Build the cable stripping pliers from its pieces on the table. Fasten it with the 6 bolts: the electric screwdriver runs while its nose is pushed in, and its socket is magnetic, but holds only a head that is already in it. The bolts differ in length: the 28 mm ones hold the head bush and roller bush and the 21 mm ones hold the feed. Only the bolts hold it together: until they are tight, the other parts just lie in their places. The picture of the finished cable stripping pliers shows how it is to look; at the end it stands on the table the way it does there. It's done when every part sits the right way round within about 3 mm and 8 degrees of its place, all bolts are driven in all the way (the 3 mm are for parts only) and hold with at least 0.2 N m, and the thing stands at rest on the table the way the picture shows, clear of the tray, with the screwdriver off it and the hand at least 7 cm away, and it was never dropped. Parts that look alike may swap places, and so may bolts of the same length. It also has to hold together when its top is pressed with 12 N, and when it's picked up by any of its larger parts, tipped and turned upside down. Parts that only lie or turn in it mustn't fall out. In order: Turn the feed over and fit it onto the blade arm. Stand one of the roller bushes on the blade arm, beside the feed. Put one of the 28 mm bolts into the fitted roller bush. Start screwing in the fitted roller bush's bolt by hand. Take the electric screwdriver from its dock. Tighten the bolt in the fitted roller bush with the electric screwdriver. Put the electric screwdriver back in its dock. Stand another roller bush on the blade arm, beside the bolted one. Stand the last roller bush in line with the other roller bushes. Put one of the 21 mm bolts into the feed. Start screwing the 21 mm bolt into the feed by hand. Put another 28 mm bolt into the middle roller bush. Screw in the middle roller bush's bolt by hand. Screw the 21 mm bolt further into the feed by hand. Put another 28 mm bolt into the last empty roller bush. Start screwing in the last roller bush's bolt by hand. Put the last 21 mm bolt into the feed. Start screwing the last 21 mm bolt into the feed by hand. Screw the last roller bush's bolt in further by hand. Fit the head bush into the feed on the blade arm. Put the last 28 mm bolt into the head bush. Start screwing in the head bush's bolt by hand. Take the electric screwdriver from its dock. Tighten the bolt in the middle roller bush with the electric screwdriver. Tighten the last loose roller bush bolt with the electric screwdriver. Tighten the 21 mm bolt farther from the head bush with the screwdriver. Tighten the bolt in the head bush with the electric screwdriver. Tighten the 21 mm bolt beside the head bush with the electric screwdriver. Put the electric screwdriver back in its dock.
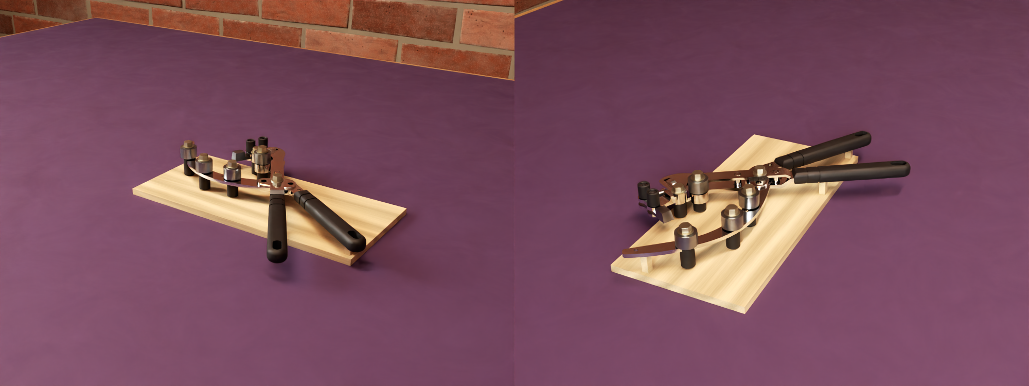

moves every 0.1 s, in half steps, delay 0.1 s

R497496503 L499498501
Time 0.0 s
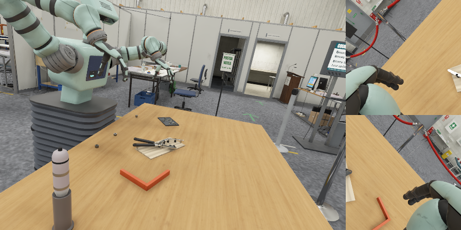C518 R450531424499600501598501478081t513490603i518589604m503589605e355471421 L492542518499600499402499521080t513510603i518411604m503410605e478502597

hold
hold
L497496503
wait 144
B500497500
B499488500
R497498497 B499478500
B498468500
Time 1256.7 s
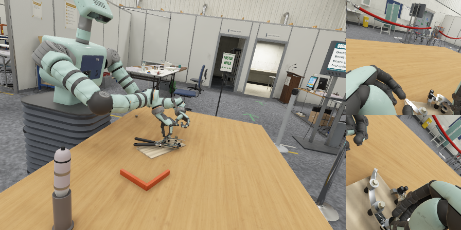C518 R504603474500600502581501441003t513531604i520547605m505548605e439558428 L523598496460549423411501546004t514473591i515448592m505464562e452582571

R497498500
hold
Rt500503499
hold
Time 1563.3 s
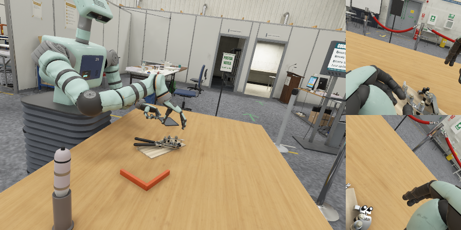C518 R512581460499600500598501478081t513490603i518588605m504589606e434556418 L488590490527550417405500469004t515473590i515448591m505464562e422599579

Rm500500499
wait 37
R496496499t500509501i500495500m500494500
R496496496503502500500
R485496484507504498500t500507501i500496500m500494500
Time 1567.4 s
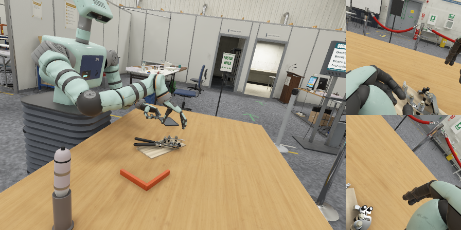C518 R512581459499600501598501478079t513494604i518584606m503586605e433556417 L488590490527550417405500469004t515473590i515448591m505464562e422599579

R468496464513508495500i500501499m500496500
R448494444521514492500
R437494430527516492500
R431494422528518490500t500508501i500503499m500497500
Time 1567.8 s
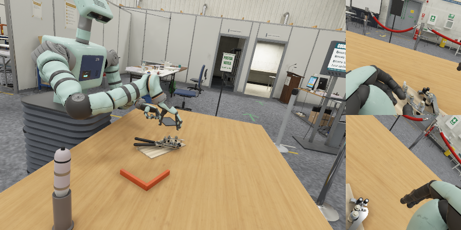C518 R504581450504599513596500470070t513498605i518579607m503581605e420559405 L488590490527550417405500469004t515473590i515448591m505464562e422599579

R428496419528518488500t501519501i500496501m500494501
R428498422528518488500t501529498i500488501m500491500 L499496501
R428498422529520486500t501523498m500492500
R429496421528520485500t499484499i500506497m500505500
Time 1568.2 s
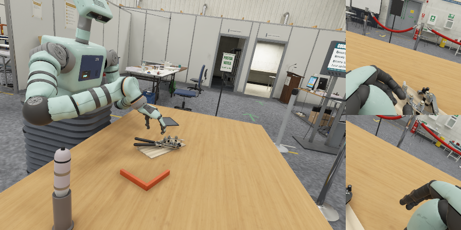C518 R488581433517593533590499457041t513519605i517571608m503574605e393560392 L488589490527550417405500469004t515473590i515448591m505464562e422599579

R428496422526518483500e372500479
R429498423525518482500
R429498421525518482500t500490499
R428496419525520482500e382504519
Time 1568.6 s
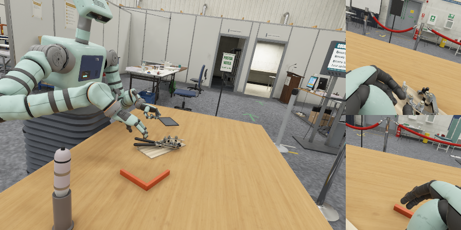C518 R473580416534581548583498445068t512500605i517580605m503580606e365559389 L487589490527550417405500469004t515473590i515448591m505464562e422599579

R430496419523520481500
R432496420522520479500
R431498422522520477500
R428500425522520477500e420512545
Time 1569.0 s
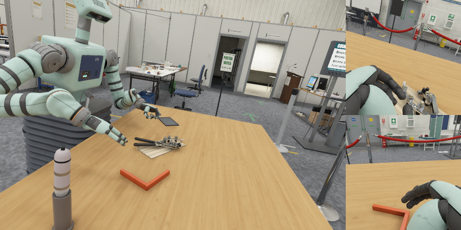C518 R458579398552565555574497433070t513498605i517581605m503581605e342561396 L487589490527550417405500469004t515473590i515448591m505464562e422599579

R426500423522520477500
R426498423520520475500e445526553
R428496425517520475500
R428498425517520472500
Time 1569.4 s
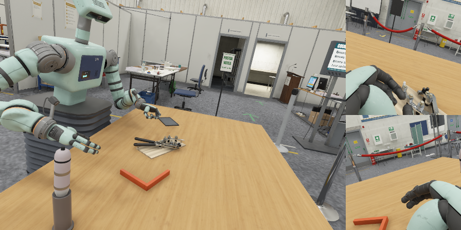C518 R443579381571545555563496422070t513498605i517581605m503581605e330566408 L487589490527550417405500469004t515473590i515448591m505464562e423599579

R429498423517520472500
R439498424516520474500
R455498422515520473500
R477494419514518470500
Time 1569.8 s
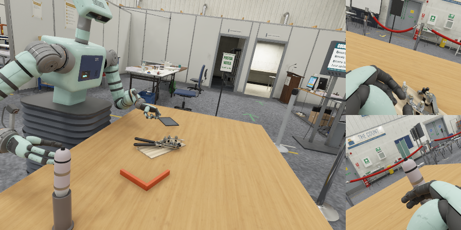C518 R430578364585523547549495413070t513498605i517581605m503581605e332577417 L487589490527550417405500469004t515473590i515448591m505464562e423599579

R500490415513518471500
R514486417510518474500
R520486431509516478500
R517488453506514484500
